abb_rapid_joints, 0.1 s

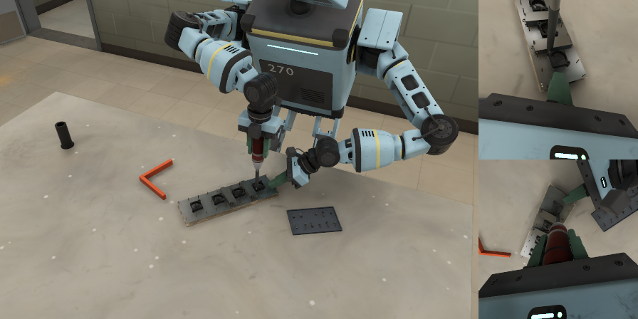R joints 135 7 -108 89 -72 75 -104, 484 18 181, 1 -1 -100, -2 100 -1, 37. L joints 84 48 -89 117 -126 31 6, 443 57 30, 27 -70 -66, -93 -36 0, 0. Torso joints 399. Base. Camera 1352 357 921, -70 -32 -64, -42 91 0
T_ROB_R: MoveAbsJ [134.6,7.4,-108.2,89.3,-72.3,75.2,-104.1], vmax, fine, tool0;
T_ROB_R: g_MoveTo 36.8;
T_ROB_L: MoveAbsJ [84.2,48.0,-88.8,117.5,-125.5,31.1,6.0], vmax, fine, tool0;
T_ROB_L: g_MoveTo 0.0;
Set_torso [398.5];
Set_base [0.0,0.0,0.0];

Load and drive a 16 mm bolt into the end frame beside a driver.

T_ROB_R: g_MoveTo 26.7;
T_ROB_L: MoveAbsJ [84.1,47.8,-88.9,117.2,-125.6,31.5,6.0], vmax, fine, tool0;
Set_base [0.0,-0.3,0.0];
